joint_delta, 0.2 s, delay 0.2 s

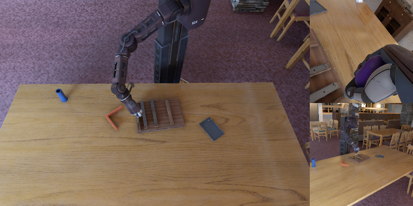R joints -15 71 2 55 125 -53 -63, 340 -567 181, 0 18 -98, 99 14 2, 20, tips 14 21 104, 19 52 104, 4 55 103, -8 36 47, -18 35 43. Torso joints 802. Base. Camera 849 -798 1180, -43 30 -85, 54 84 2

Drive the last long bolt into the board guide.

R542478476466485489482485t501530488i499489496m500487496r500500500l500500500 T499 B500500500
